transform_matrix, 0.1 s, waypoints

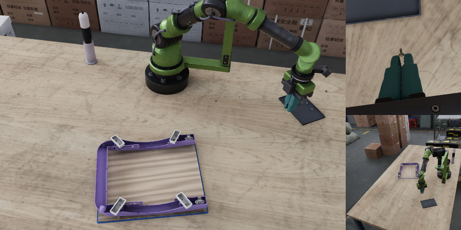R 150 447 82, 1 -4 -100, 80 61 -2, 6. Camera 1114 230 961, -69 -13 -71, -18 98 0
matrix: -0.606 0.795 0.012 0.150 0.794 0.606 -0.045 0.447 -0.043 -0.018 -0.999 0.082; gripper: 0.006

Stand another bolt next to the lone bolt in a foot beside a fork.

matrix: -0.635 0.771 0.045 0.202 0.759 0.634 -0.145 0.411 -0.141 -0.058 -0.988 0.119; gripper: 0.005
